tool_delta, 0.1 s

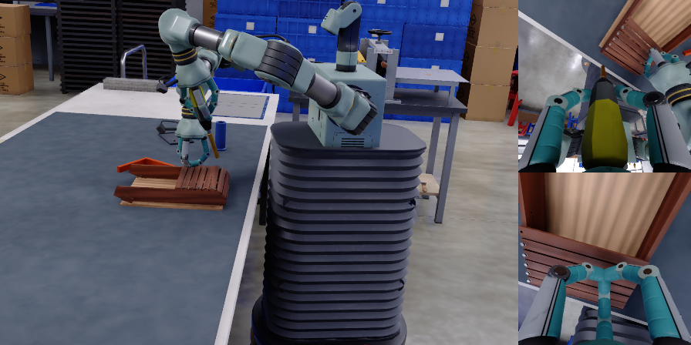R -178 579 1682, 0 99 -10, 26 10 96, 0, tips 0 -6 132, 5 3 132, -6 3 131. L -123 371 1522, 31 93 21, -87 19 45, 26, tips 0 24 147, 16 -18 147, -15 -3 144. Base. Camera 652, 2 33 94, 100 -5 0

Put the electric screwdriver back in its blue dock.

R500500500t500507495i490495492m510495493 L500500499500500500485t501491497i492507496m504503498 B500500500
